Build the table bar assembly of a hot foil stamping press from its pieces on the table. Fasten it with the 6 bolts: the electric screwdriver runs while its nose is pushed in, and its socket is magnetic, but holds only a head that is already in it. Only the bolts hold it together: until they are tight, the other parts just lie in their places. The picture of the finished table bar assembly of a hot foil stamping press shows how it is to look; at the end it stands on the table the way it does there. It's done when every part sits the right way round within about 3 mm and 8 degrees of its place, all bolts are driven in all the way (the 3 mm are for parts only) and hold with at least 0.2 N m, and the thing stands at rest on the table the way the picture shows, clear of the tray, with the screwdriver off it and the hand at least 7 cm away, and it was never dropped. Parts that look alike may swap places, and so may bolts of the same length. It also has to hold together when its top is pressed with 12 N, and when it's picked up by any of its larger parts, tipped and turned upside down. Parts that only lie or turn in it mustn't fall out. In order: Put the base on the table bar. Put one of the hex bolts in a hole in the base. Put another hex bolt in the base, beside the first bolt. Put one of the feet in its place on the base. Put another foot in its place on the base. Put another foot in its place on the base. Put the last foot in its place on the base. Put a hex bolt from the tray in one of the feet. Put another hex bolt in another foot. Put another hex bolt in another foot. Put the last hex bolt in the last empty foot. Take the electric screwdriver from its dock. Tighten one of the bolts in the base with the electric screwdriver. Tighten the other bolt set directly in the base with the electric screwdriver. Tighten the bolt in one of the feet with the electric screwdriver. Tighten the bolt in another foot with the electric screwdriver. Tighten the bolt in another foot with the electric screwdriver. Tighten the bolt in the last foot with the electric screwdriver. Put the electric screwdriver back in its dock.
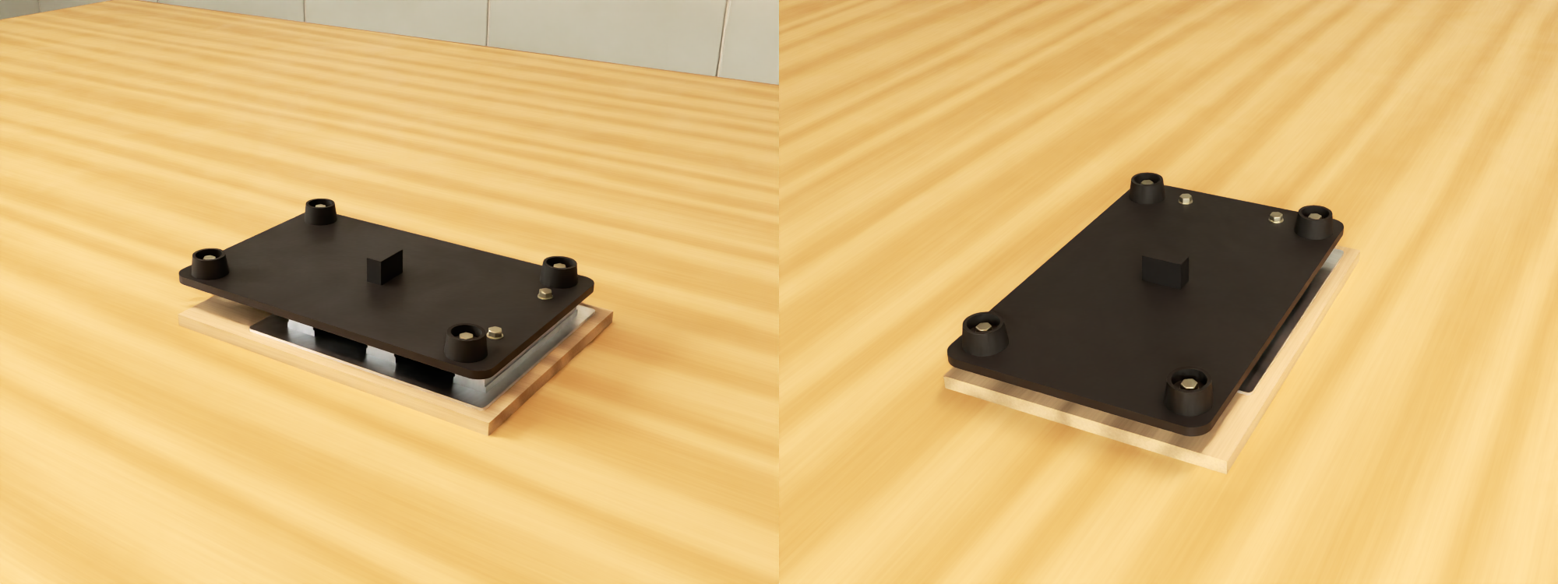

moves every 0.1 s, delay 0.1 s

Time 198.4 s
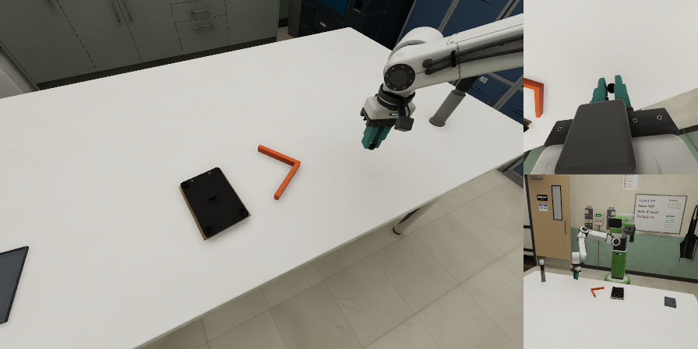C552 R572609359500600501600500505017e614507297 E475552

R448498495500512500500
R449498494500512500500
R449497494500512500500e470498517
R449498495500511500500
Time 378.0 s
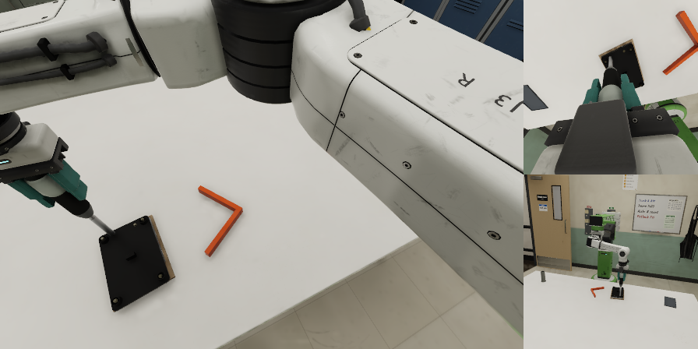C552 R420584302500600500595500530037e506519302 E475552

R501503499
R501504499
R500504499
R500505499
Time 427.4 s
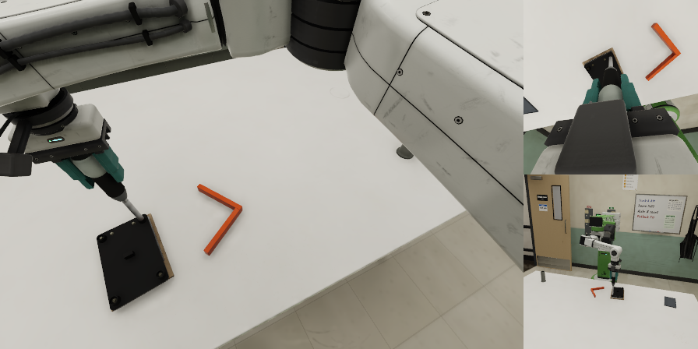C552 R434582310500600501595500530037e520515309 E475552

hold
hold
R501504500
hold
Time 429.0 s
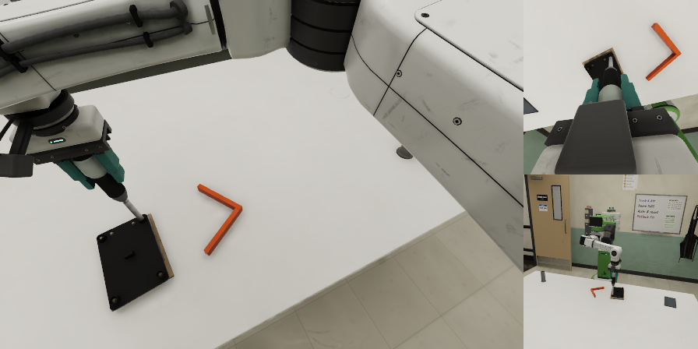C552 R434582310500600501595500530037e520515309 E475552

hold
hold
hold
hold
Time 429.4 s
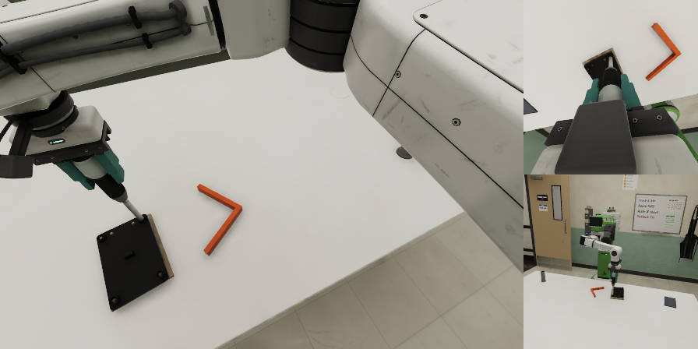C552 R434583310500600501595499530037e520515309 E475552

hold
hold
hold
hold
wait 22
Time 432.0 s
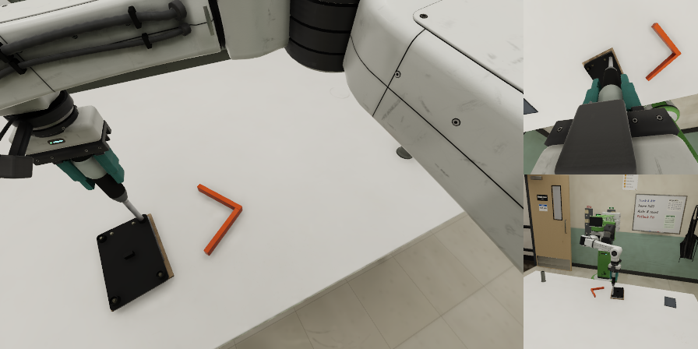C552 R434583310500600501595499530037e520515309 E475552

hold
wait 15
R501495500
R501483500
R511473502e513483503
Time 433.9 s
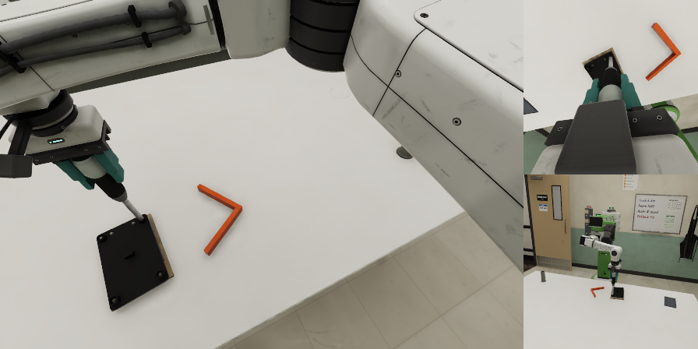C552 R434582310500600501595499530037e520515309 E475552

R526466506
R540470512
R546477515e546483510
R548482517
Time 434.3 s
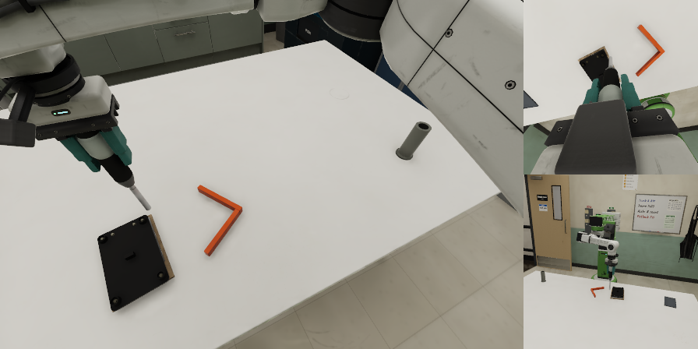C552 R444571313500600501595500530037e530508312 E475552

R549485517e548487506
R550487517
R550488517e549490501
R550490518
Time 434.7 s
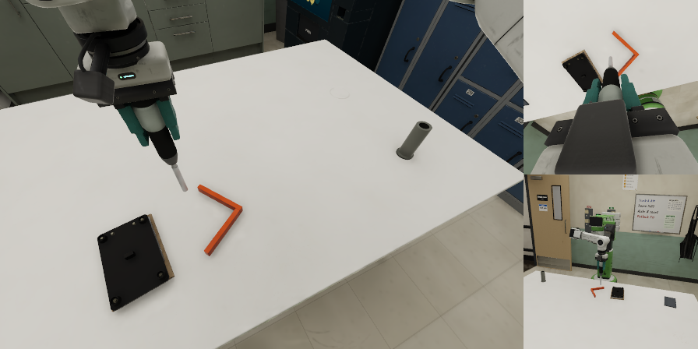C552 R465564320500600501595500530037e551503315 E475552

R551491518
R551493517e547495494
R549494517
R549493517
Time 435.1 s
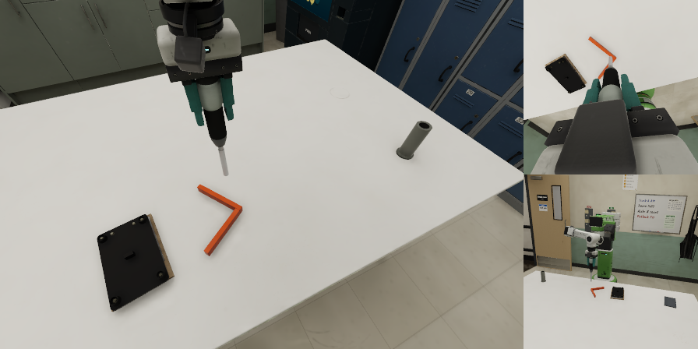C552 R486561327500600501595500530037e571500313 E475552

R551492517e543498488
R552493516
R551494516e541499484
R551495516
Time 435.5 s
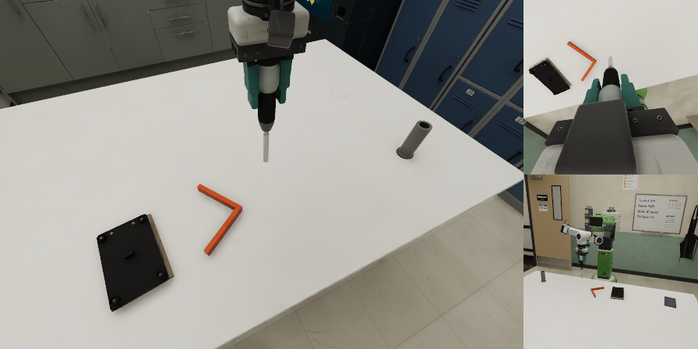C552 R508558335500600501595500530037e590500308 E475552

R551495517e536501482
R551496518
R552496518
R552497518e529503482
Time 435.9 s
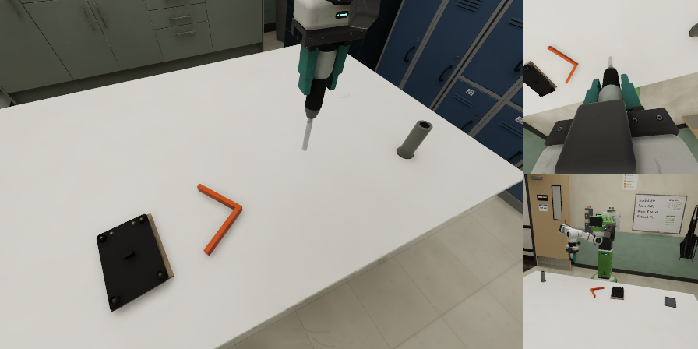C552 R529556342500600501595500530037e606500301 E475552

R551497518
R550497517
R550498518e520504484
R550498518
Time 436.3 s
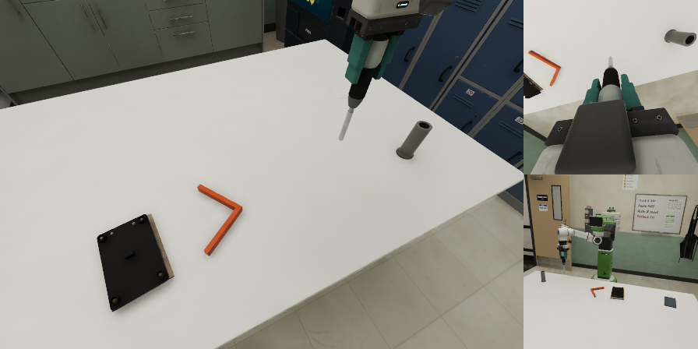C552 R551556349500600501595500530037e617503294 E475552

R550497518
R549497518e513504489
R549497517
R549498517
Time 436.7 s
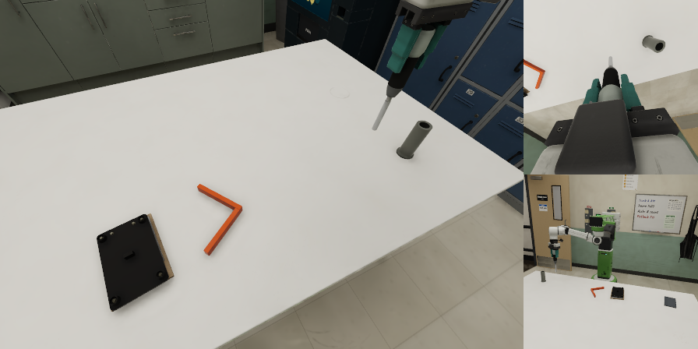C552 R573555357500600500595500530037e624505288 E475552

R550500517e507505493
R549502517
R549502516
R542503513e502504499
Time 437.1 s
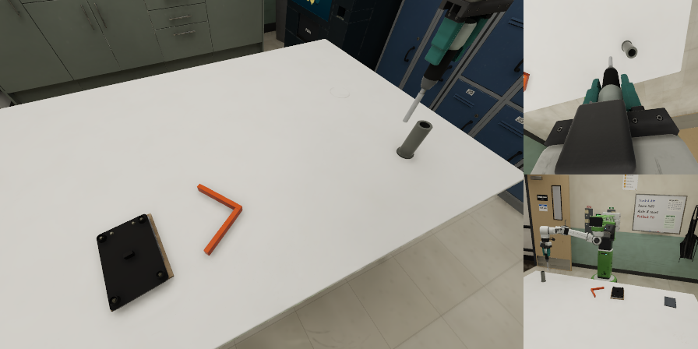C552 R594555365500600500595500530037e627508286 E475552

R533504510
R520503507
R508501503
R501499500
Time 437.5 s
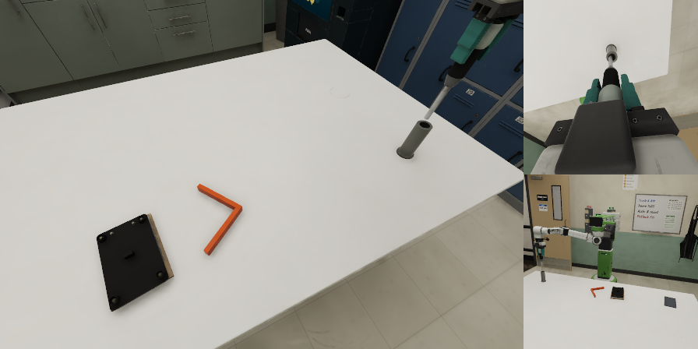C552 R609557369500600500595500530037e627510286 E475552

hold
hold
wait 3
R500503498
R501508496
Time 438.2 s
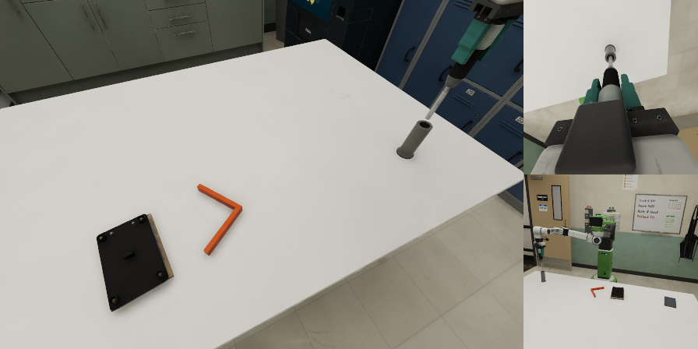C552 R609558369501600501595499530037e627510286 E475552

R501515496
R501520498e504509498
R500524500
R500526500
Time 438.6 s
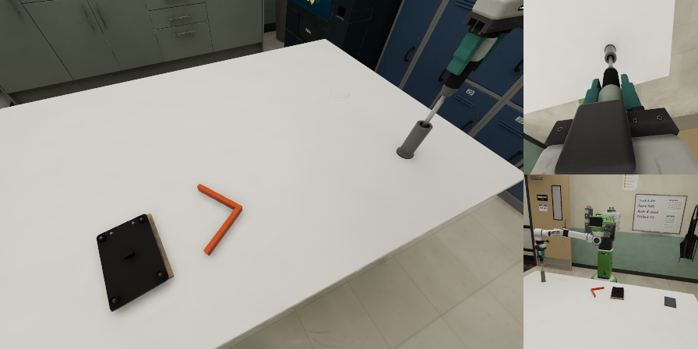C552 R609564368501600501595499530037e629513285 E475552

R500527499
R500526499e503513499
R501523500
R501521500
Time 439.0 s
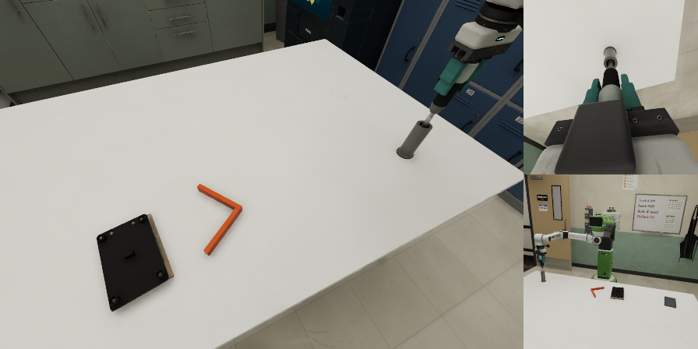C552 R609576368501600501595499530037e630520285 E475552

R500518500
R500514499
R500510499
R500508499
